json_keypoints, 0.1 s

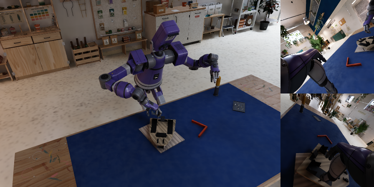R 441 -241 157, 0 0 -100, 54 84 1, 55, tips 15 12 125, 24 83 125, 6 82 126, -10 40 66. L 399 341 263, 37 -21 -90, -78 45 -43, 64, tips 15 7 125, 15 -101 125, 6 -44 74, -10 -40 66. Base. Camera 1474 -770 1104, -77 33 -54, 42 91 -5
{"right": {"points": [440.7, -241.2, 277.3, 420.9, -272.5, 157.1, 461.6, -209.0, 157.5], "thumb": [14.6, 11.9, 124.7], "index": [23.5, 82.5, 125.3], "middle": [6.5, 82.1, 125.5], "ring": [-9.9, 40.2, 66.2]}, "left": {"points": [354.1, 366.0, 371.3, 365.8, 359.5, 245.0, 431.5, 321.9, 280.7], "thumb": [14.7, 6.5, 124.6], "index": [15.3, -100.7, 125.4], "middle": [6.2, -43.7, 73.9], "ring": [-10.4, -40.1, 65.8]}, "base": [0.0, 0.0, 0.000]}

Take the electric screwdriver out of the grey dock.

{"right": {"points": [440.6, -241.0, 277.3, 420.7, -272.4, 157.2, 461.6, -208.7, 157.5], "thumb": [14.6, 11.7, 124.7], "index": [23.5, 81.9, 126.0], "middle": [6.4, 81.7, 125.5], "ring": [-9.9, 40.2, 66.3]}, "left": {"points": [353.9, 366.4, 371.2, 365.8, 359.8, 244.9, 431.3, 322.3, 280.6], "thumb": [14.8, 6.0, 124.2], "index": [15.3, -100.6, 125.4], "middle": [6.3, -43.8, 73.8], "ring": [-10.4, -40.0, 65.8]}, "base": [-3.0, 12.1, 0.000]}
